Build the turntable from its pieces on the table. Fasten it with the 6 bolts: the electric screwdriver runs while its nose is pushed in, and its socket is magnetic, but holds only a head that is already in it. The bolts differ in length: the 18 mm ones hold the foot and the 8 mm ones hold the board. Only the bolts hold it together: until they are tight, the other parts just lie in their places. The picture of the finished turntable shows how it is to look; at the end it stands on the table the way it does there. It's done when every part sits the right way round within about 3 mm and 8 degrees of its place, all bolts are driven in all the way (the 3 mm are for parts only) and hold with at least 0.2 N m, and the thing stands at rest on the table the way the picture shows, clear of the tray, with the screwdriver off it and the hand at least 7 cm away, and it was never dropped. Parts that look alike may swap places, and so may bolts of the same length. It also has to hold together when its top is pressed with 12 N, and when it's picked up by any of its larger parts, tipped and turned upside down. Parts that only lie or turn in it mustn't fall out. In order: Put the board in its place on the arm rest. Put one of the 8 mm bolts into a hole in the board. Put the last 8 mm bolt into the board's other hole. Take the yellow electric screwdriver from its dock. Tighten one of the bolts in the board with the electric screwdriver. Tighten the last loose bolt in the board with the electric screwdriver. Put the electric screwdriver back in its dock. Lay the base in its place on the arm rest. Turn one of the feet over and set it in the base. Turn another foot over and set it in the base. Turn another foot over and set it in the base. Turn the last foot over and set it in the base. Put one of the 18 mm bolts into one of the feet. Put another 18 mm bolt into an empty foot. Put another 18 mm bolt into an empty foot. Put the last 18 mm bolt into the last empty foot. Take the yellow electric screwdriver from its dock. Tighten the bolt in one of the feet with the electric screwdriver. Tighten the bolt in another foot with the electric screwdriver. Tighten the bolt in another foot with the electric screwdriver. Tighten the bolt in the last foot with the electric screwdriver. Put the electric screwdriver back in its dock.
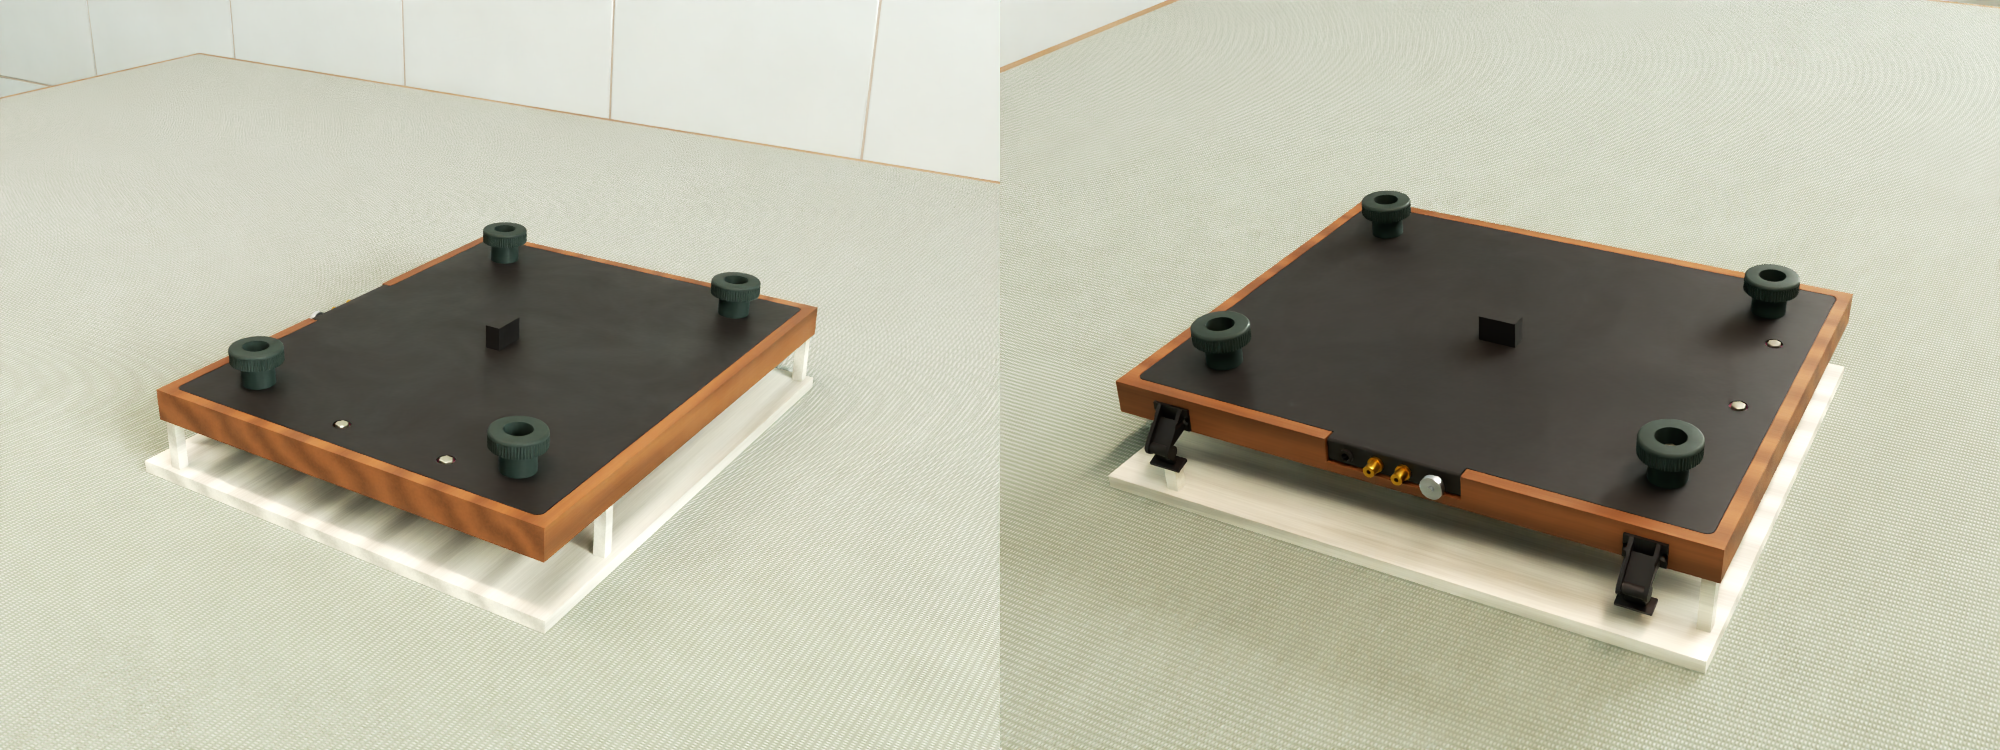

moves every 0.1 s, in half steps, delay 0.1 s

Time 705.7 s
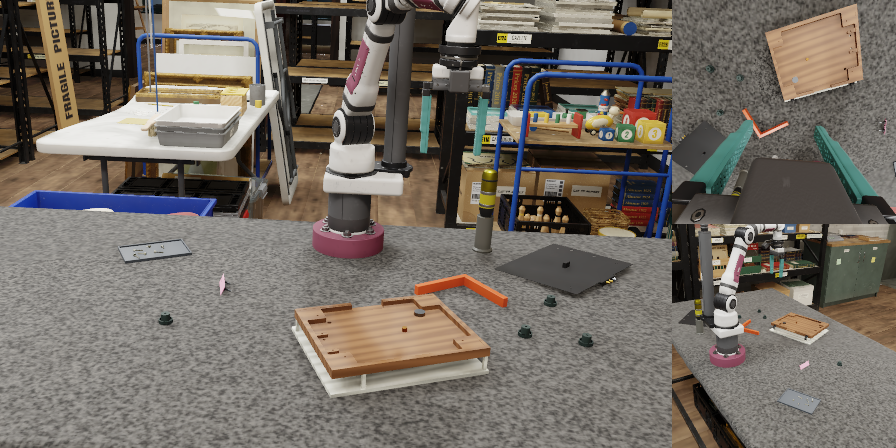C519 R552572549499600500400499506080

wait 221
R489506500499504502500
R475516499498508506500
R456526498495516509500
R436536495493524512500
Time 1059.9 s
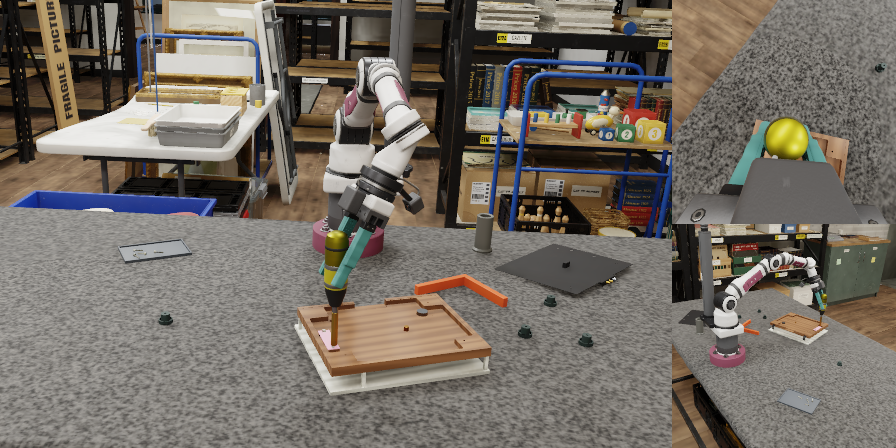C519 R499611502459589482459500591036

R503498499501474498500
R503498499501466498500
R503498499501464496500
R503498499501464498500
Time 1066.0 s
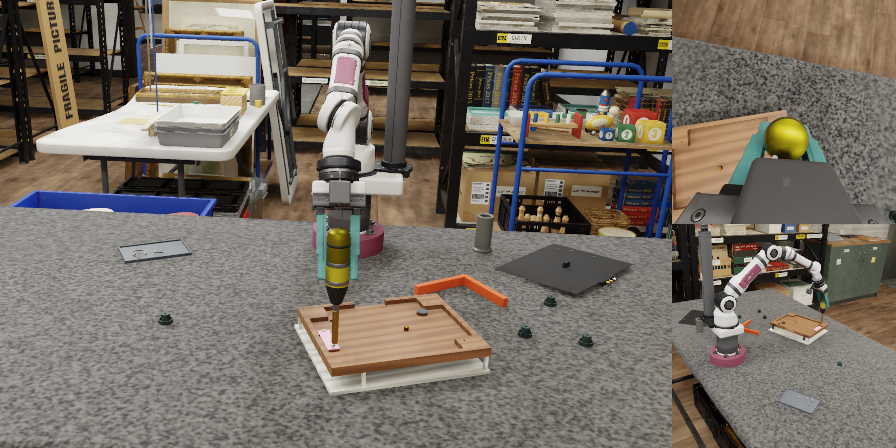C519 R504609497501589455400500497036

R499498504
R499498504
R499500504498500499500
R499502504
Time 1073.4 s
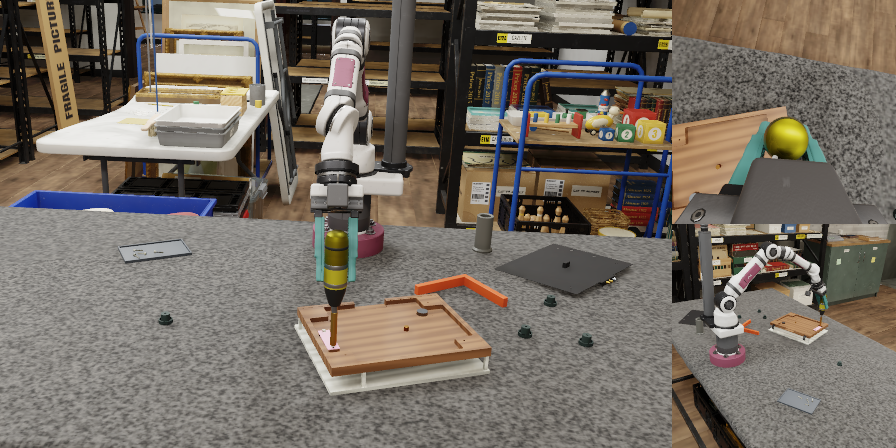C519 R503611499501589454400500499036

R497500501504532500500
R497500503504536500500
R499500504503538499500
R499500504503538499500
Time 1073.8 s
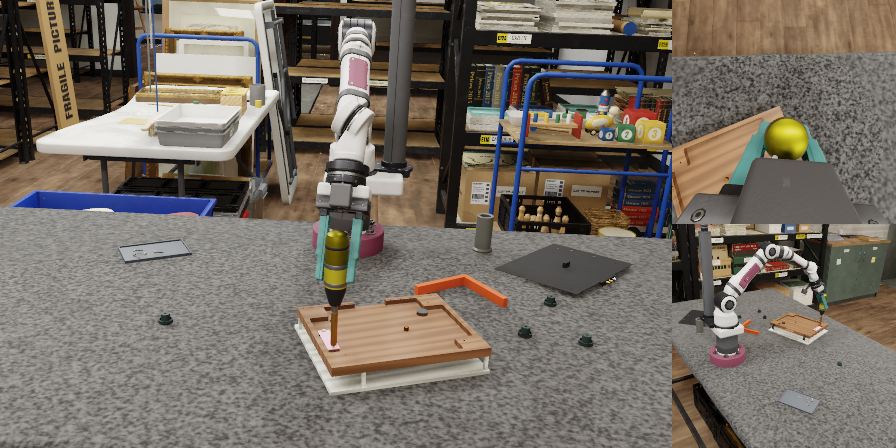C519 R502611499490589456403500523036

R499500504502538501500
R499500504500538500500
R499500504501536498500
R497502503503536499500
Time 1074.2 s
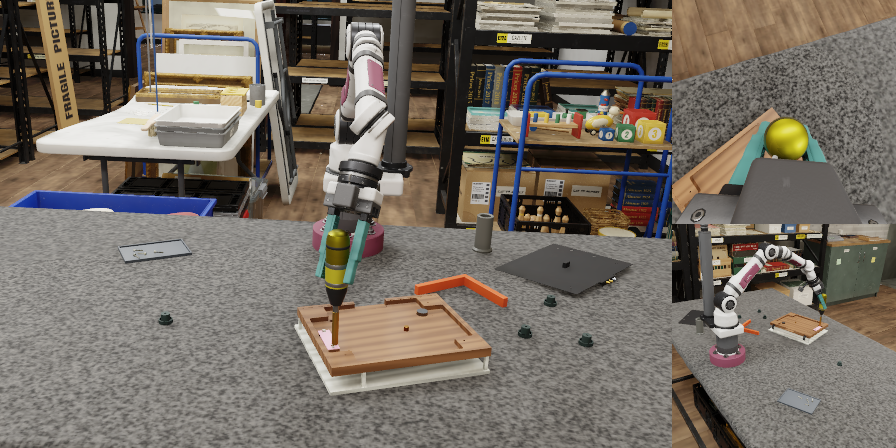C519 R501611500478589460413501550036

R497502501502536501500
R499502502500538500500
R499502504498536499500
R497502503499536502500
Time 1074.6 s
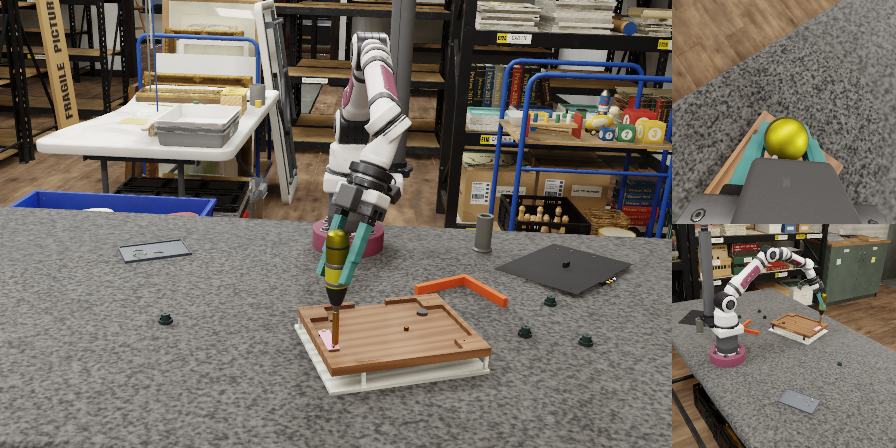C519 R500611501468589468430501572036

R497502501500536500500
R497504501500536500500
R499504502500532500500
R499504502500524500500
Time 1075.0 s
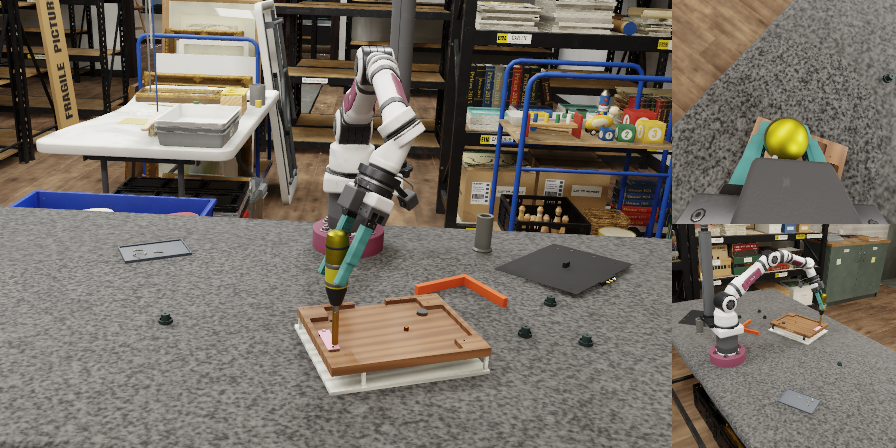C519 R499611502461589478452501588036

R499504502500512500500
hold
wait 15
R498502499
R499494497
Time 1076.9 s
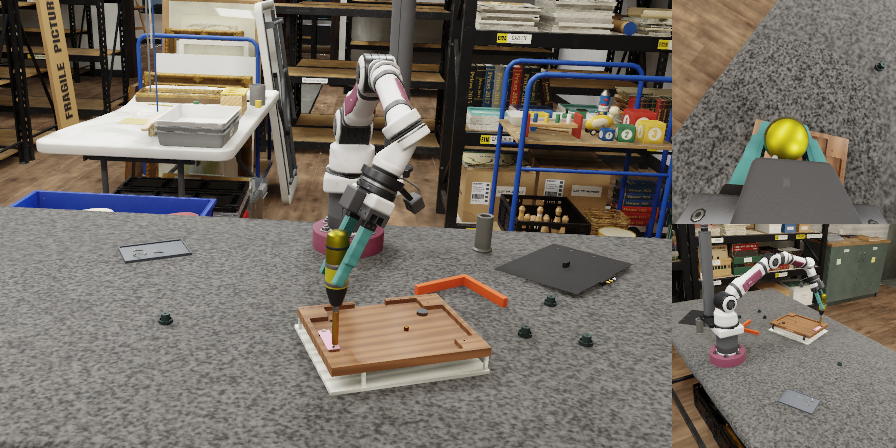C519 R499611502459589481460501592036

R497490497
R491488495
R488490493
hold
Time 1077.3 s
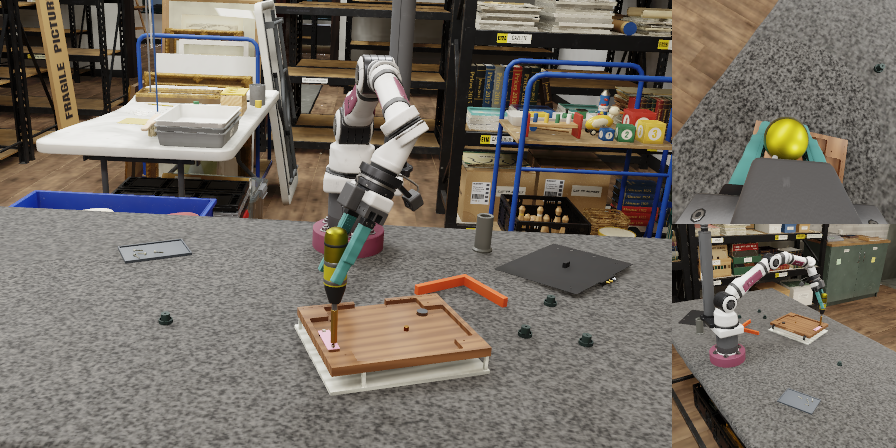C519 R498609502459589481460501592036

hold
hold
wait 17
R504498501
hold
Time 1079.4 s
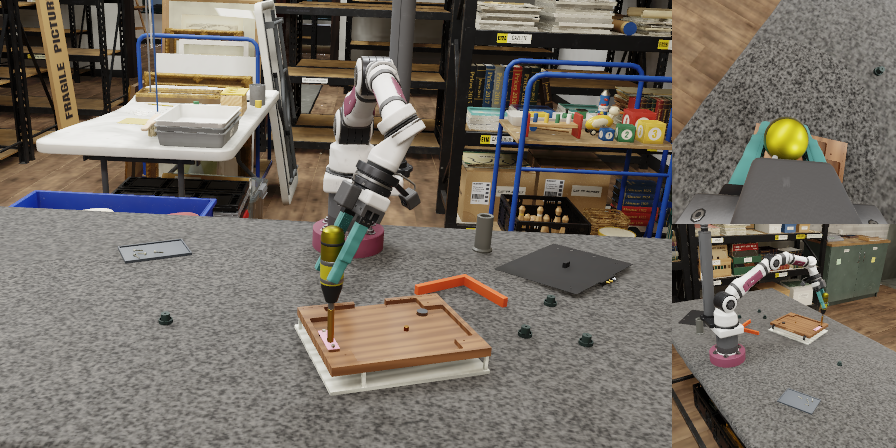C519 R497609501459589481460501591036

R506500502
R506502502
R506502502502500501500
hold
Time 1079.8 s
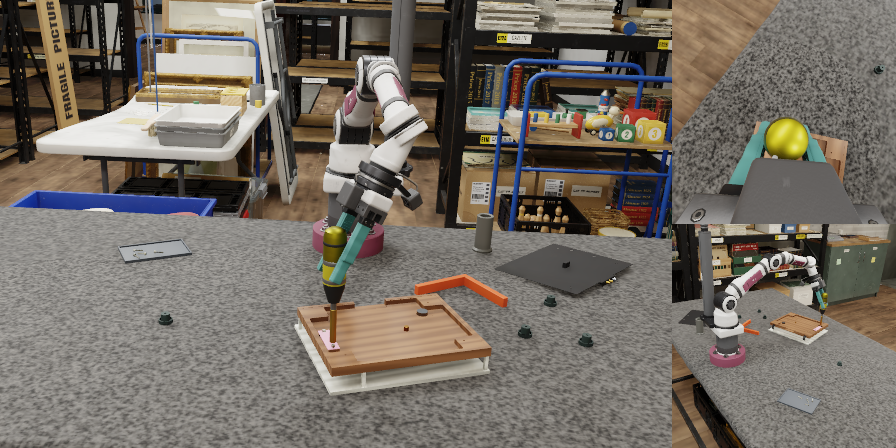C519 R498609502459589481460501591036

hold
hold
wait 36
R500500500
hold
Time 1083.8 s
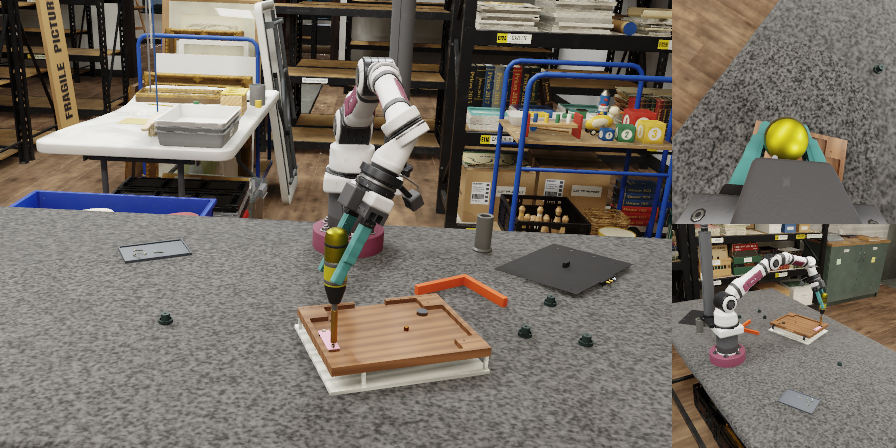C519 R499610502459589482460500591036

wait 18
R502500501
R502502501
R500502500
hold
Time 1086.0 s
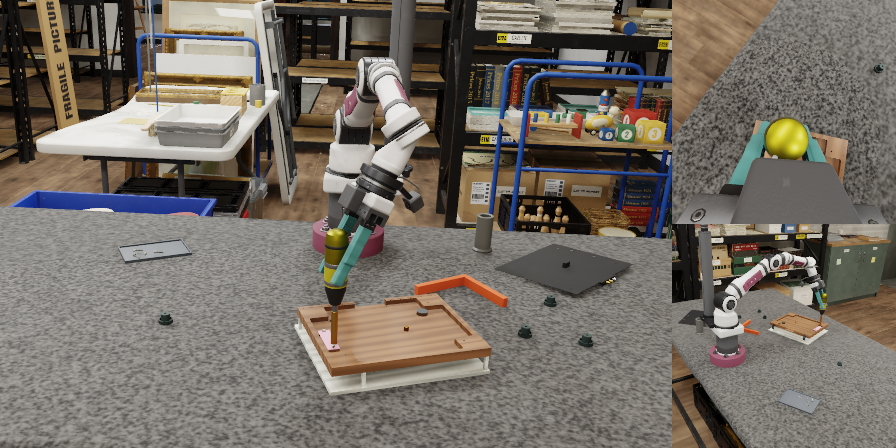C519 R499610502459589482460500591036

R500500500
hold
R502500501
hold
R500502500
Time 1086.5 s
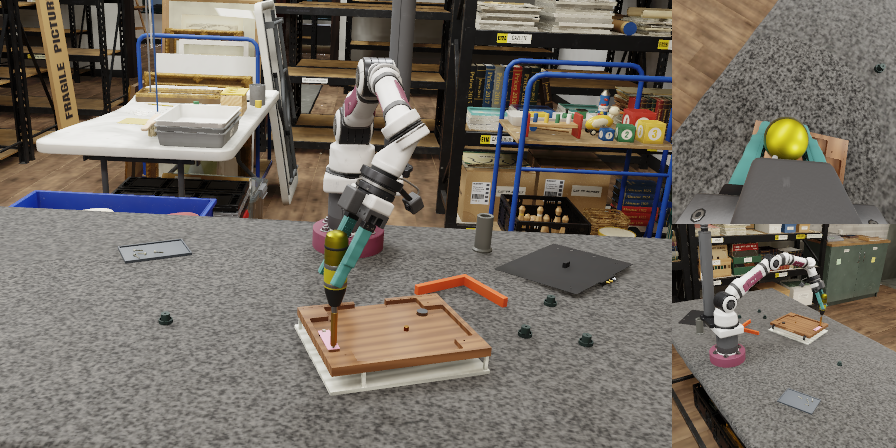C519 R499611502458589482460500592036

hold
hold
hold
hold
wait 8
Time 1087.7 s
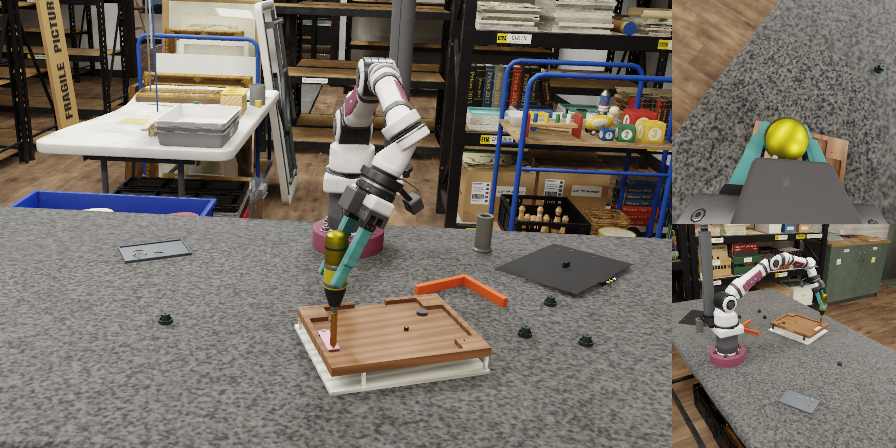C519 R499611502458589482460500591036

hold
hold
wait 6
R502500501501494498500
R502496501501488498500
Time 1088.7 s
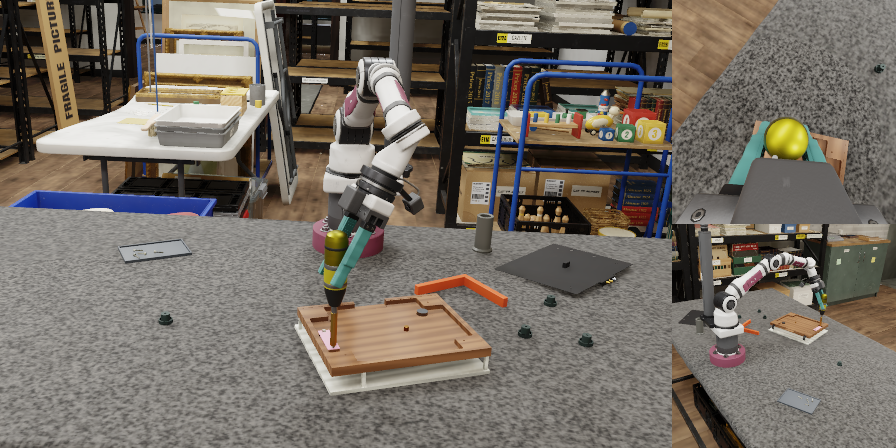C519 R499611502458589482460500591036

R503496499501480498500
R503496499501474496500
R503496499501470498500
R503496499501468498500
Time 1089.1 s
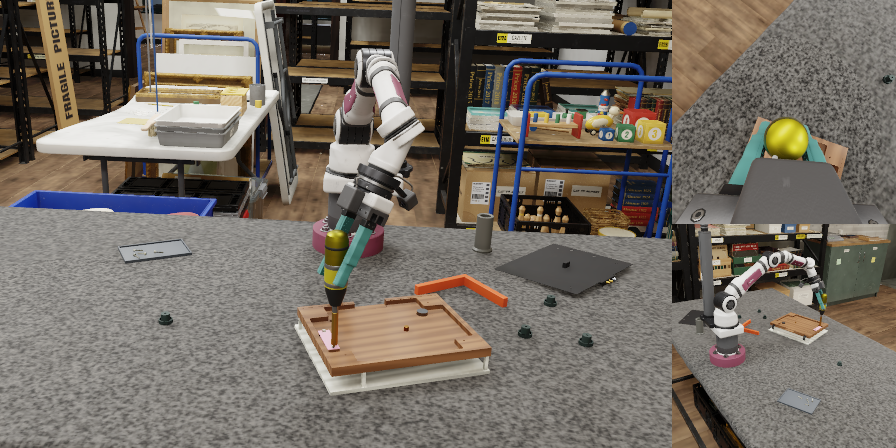C519 R499611501463590477447500585036

R503496497501466498500
R503498499500466500500
R503498499497466501500
R504496500497466501500
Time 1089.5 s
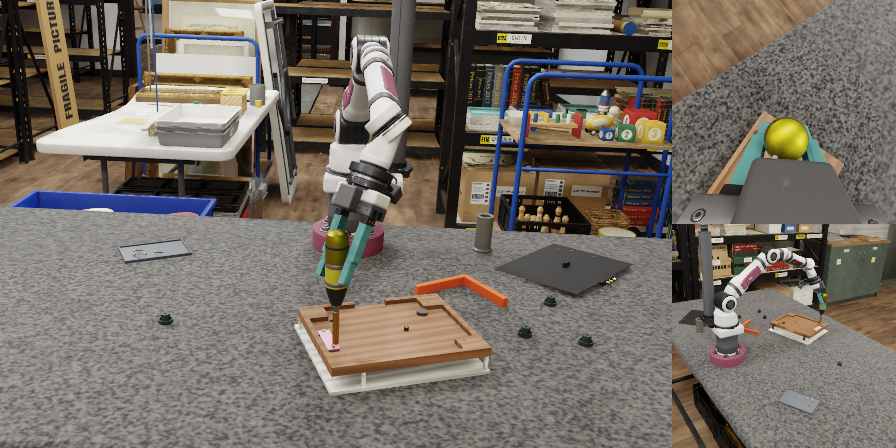C519 R500611500470590468427500569036

R504496500500466500500
R503498499500466500500
R503498499500466500500
R503496499500466500500
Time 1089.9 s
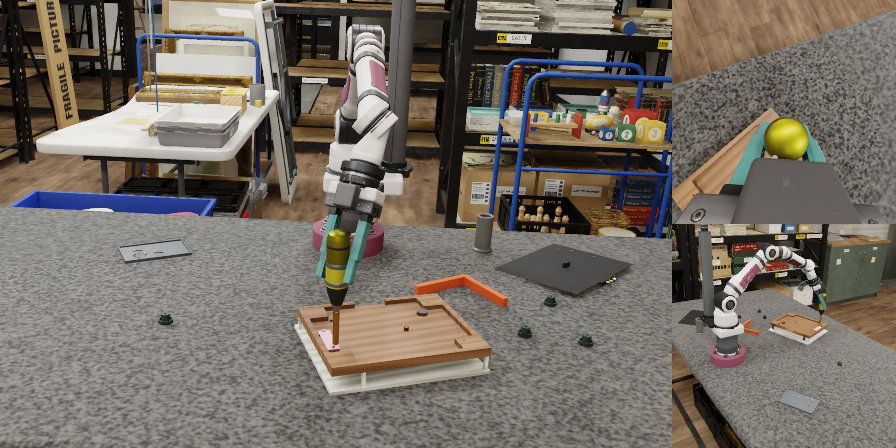C519 R502610499479589461412500548036

R501496498500466500500
R503498499500464500500
R503498499500464500500
R504498500498466499500
